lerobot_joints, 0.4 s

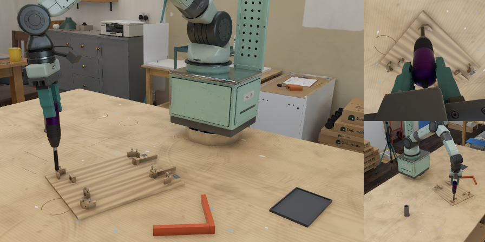R joints 3 50 -20 79 23 59 26, 544 -162 200, -6 9 -99, -83 -55 0, 35. Camera 1094 614 485, -78 -53 -33, -57 82 2
{"j1.pos": 3.4, "j2.pos": 50.4, "j3.pos": -20.0, "j4.pos": 79.3, "j5.pos": 23.0, "j6.pos": 59.2, "j7.pos": 26.1, "grip.pos": 37}

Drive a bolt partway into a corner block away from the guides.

{"j1.pos": 3.5, "j2.pos": 50.6, "j3.pos": -19.9, "j4.pos": 79.7, "j5.pos": 23.2, "j6.pos": 58.7, "j7.pos": 25.9, "grip.pos": 0}
